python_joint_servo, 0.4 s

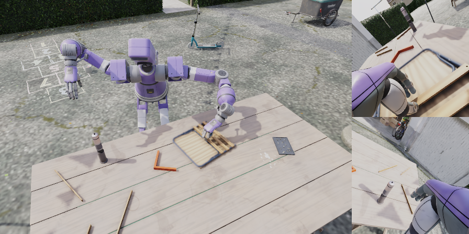R joints 72 125 -7 114 121 -72 16, 369 -383 381, 0 0 -100, 100 0 0, 96, tips 15 -12 123, 21 106 124, 4 106 125, -13 107 122. L joints 76 83 -52 94 123 -58 -68, 467 362 43, 4 -8 -100, -45 89 -9, 18, tips 15 -30 124, 23 -63 125, 6 -63 126, -10 -40 66. Torso joints 309. Base. Camera 1456 84 1063, -76 6 -64, 8 100 -1
right.servo_j([1.263, 2.177, -0.131, 1.986, 2.108, -1.258, 0.281])
right.gripper.move(0.096)
right.move_thumb(0.015, -0.012, 0.123)
right.move_index(0.021, 0.106, 0.124)
right.move_middle(0.004, 0.106, 0.125)
right.move_ring(-0.013, 0.107, 0.122)
left.servo_j([1.322, 1.445, -0.913, 1.647, 2.141, -1.011, -1.179])
left.gripper.move(0.018)
left.move_thumb(0.015, -0.030, 0.124)
left.move_index(0.023, -0.063, 0.125)
left.move_middle(0.006, -0.063, 0.126)
left.move_ring(-0.010, -0.040, 0.066)
torso.move(0.309)
base.move(0.000, 0.000, 0.000)

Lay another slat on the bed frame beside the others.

left.servo_j([1.346, 1.448, -0.893, 1.659, 2.130, -1.042, -1.141])
left.gripper.move(0.023)
left.move_thumb(0.015, -0.027, 0.124)
left.move_index(0.023, -0.066, 0.125)
left.move_middle(0.006, -0.066, 0.126)
